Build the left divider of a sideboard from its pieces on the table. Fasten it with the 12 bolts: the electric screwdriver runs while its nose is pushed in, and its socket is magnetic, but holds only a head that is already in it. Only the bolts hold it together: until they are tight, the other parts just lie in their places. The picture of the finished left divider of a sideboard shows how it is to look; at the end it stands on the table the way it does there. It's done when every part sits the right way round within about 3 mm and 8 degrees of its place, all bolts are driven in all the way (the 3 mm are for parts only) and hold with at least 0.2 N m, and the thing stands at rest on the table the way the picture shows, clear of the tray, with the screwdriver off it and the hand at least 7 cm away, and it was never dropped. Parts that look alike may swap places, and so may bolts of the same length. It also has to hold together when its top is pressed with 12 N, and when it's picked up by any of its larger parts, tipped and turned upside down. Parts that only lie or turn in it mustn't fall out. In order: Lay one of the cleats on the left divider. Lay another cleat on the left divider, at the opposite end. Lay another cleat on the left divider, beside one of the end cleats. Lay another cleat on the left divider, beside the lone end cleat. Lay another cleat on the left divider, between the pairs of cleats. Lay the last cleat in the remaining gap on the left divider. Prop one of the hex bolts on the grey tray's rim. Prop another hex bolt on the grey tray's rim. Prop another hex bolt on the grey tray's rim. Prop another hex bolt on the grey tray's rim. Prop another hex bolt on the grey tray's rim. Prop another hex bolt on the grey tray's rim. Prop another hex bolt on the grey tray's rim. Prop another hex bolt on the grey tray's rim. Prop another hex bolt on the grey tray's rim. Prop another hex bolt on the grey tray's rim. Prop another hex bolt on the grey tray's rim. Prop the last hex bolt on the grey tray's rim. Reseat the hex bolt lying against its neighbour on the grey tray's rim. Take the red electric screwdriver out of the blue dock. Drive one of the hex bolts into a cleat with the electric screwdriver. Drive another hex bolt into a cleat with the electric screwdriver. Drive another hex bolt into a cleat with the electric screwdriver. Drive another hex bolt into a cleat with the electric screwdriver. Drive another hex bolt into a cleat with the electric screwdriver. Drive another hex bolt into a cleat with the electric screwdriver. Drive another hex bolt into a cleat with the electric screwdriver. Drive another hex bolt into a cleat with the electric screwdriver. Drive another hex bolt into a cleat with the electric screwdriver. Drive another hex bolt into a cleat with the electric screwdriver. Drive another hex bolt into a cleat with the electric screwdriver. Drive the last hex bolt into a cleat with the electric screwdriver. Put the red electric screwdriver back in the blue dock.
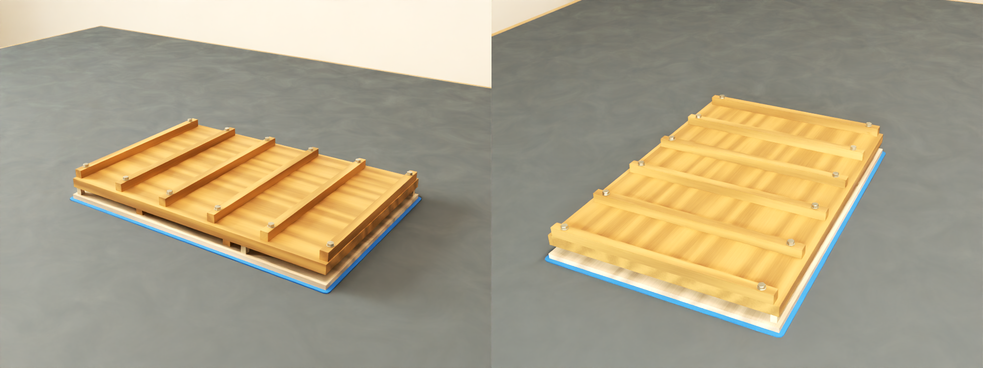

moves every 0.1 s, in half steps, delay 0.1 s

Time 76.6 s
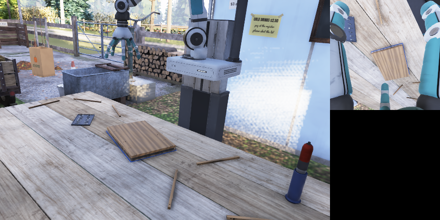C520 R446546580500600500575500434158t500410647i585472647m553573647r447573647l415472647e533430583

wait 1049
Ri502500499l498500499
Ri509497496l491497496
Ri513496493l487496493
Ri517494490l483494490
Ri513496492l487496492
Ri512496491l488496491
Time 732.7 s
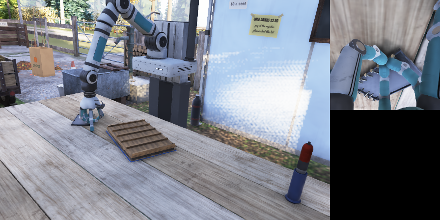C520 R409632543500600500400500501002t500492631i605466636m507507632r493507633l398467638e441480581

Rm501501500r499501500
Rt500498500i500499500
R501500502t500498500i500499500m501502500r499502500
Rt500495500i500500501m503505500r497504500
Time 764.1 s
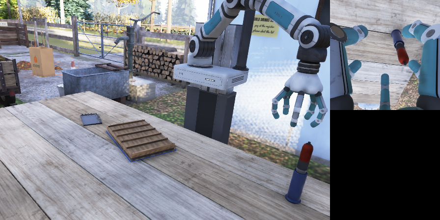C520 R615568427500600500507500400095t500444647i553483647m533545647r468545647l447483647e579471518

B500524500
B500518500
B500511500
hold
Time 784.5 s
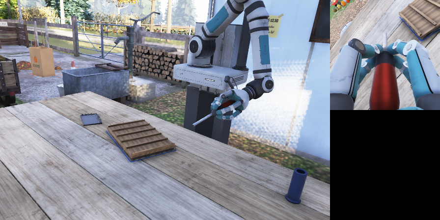C520 R558583476417539461535592517021t500481646i518494646m511515645r489514645l482494646e589464532

B501446501
B501442500
B501438500
B501435500
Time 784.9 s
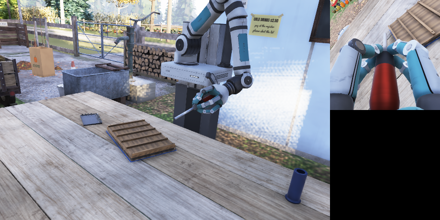C520 R542583490417539461535592517021t500481646i518494646m511515645r489514645l482494646e571464547

B501432500
B501431501
B501429501
B501429500
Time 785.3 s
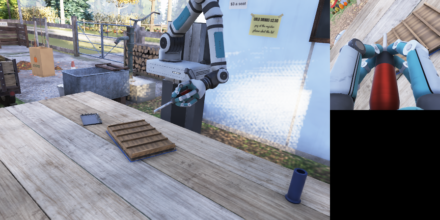C520 R517583511417539461535592517021t500481646i518494646m511515645r489514645l482494646e549464566

B501429500
B501430500
B501432501
B501435501
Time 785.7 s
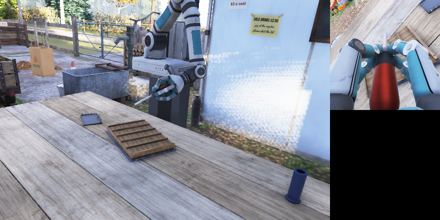C520 R493583531417539461535592517021t500481646i518494646m511515645r489514645l482494646e525464586

B500438500
Rl532508477 B500441500
B501445500
B501451500
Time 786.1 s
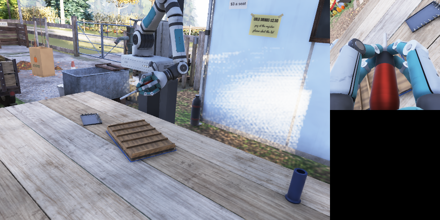C520 R472583548417539461535592517021t500481646i518494646m511515645r489514645l482494646e504464603

B501457500
B501463501
B500469501
B500476500
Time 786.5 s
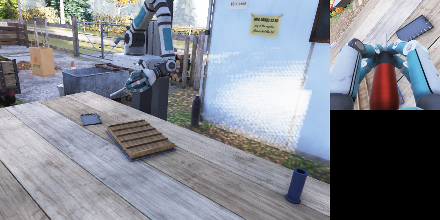C520 R458583560417539460535592517021t500481646i518494646m511515645r489514645l482494646e489465616

B500483500
B500490500
hold
hold
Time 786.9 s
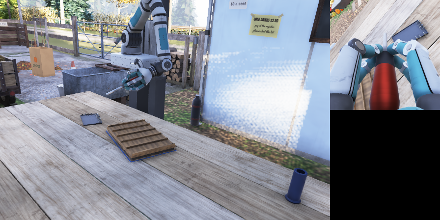C520 R453583564417539460535592517021t500481646i518494646m511515645r489514645l482494646e483465621

hold
hold
Rl532509477
hold
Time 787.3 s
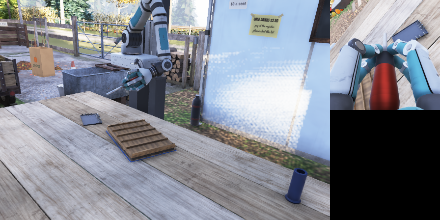C520 R454583564417539460535592517021t500481646i518494646m511515645r489514645l482494646e482464621

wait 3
Rr519473476
hold
hold
R499510503
R499540503
R501568502498500501500
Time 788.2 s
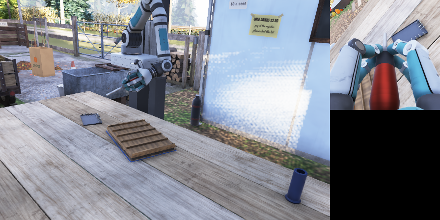C520 R453584564417539460535592517021t500481646i518494646m511515645r489515645l482494646e483465621

R502586499497500499500
R500588500
R499582503
R498570501500500500500
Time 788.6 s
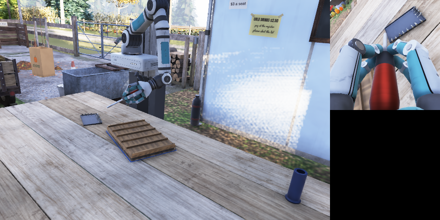C520 R454604564417539460535592516021t500481646i518494646m511515645r490515645l482494646e490479611

R498556501m483478483
R498540501502500499500
R498518501
hold
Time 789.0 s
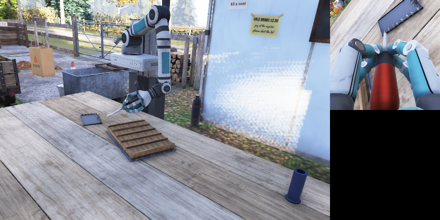C520 R453615563416539461535592516021t500481646i518494646m511515646r490515645l482494646e493491606

R501496502r518473476
hold
hold
Rl531509477
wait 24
Rr518472476
hold
hold
hold
hold
hold
Rm484479483l531508477
hold
hold
hold
